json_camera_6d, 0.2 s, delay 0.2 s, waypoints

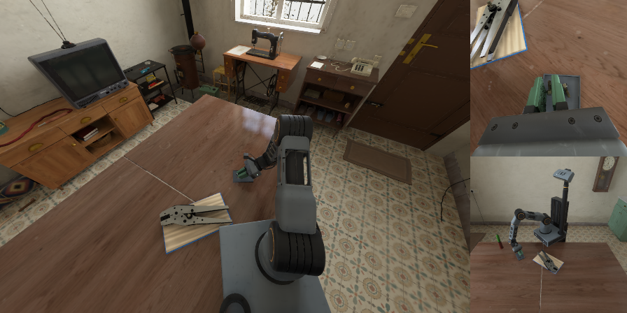R 31 100 857, -82 50 28, -25 -75 61, 14. Base. Camera 779, 0 -62 -78
{"arm": {"position": [0.031, 0.100, 0.857], "rotation": [-0.516, -0.430, -0.741, -0.246, -0.754, 0.609], "gripper": 0.014}, "base": [0.000, 0.000, 0.000]}

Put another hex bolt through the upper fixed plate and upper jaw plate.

{"arm": {"position": [0.005, 0.088, 0.812], "rotation": [-0.570, -0.324, -0.755, -0.359, -0.729, 0.584], "gripper": 0.008}, "base": [0.000, 0.000, -0.001]}
